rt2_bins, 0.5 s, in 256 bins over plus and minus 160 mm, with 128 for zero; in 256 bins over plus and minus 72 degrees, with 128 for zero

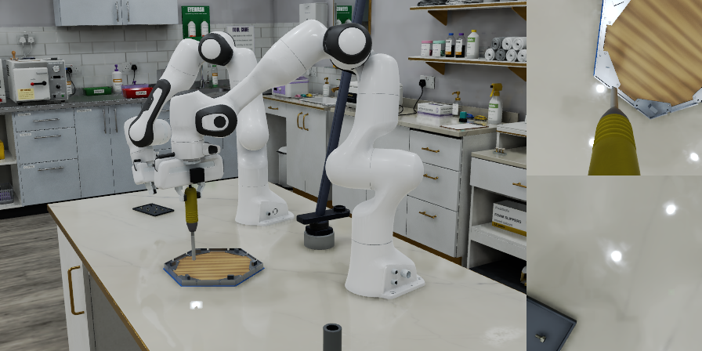R 383 -568 109, -11 33 -94, 63 75 19, 9. L 477 91 259, 0 1 -100, -99 -17 0, 34. Camera 1061 1659 707, -45 -86 -23, -89 46 -2

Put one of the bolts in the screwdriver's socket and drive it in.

0 112 93 139 106 128 93 224 128 129 128 128 128 128 169
